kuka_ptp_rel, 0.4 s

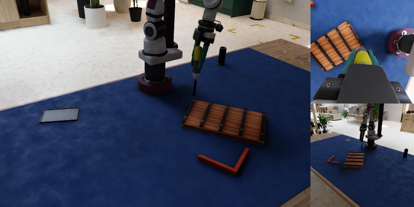R joints -21 0 129 -33 67 99, 250 44 203, 0 -22 -98, -100 -4 0, 33. Camera 1036 -634 653, -72 45 -53, 52 85 1

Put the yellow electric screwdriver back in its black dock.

PTP_REL {A1 -1.87, A2 -1.31, A3 -4.57, A4 -1.48, A5 7.45, A6 -2.35}
GRIP(22.8)
